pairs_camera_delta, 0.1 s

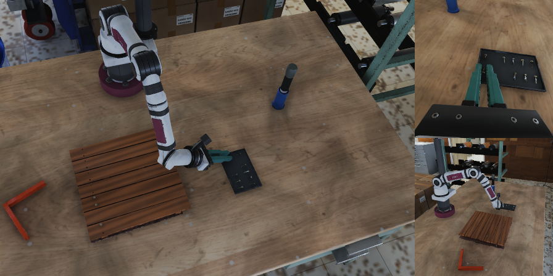R 65 60 1370, 73 1 69, 41 80 -44, 10. Camera 1210, 8 -52 -85

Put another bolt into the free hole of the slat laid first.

position x=+0 y=+3 z=+2 rotation rx=+0.1 ry=-0.8 rz=-1.3
